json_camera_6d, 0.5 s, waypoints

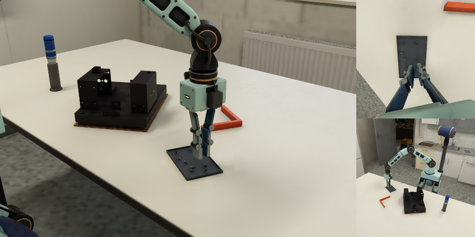R 59 77 943, 1 91 42, 80 -26 55, 12. Base. Camera 514, 0 -91 -42
{"arm": {"position": [0.059, 0.077, 0.943], "rotation": [-0.603, -0.330, 0.727, 0.798, -0.255, 0.546], "gripper": 0.012}, "base": [0.000, 0.000, 0.000]}

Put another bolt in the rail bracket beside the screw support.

{"arm": {"position": [0.065, 0.102, 0.949], "rotation": [-0.617, -0.325, 0.717, 0.787, -0.261, 0.559], "gripper": 0.012}, "base": [0.000, 0.000, 0.000]}
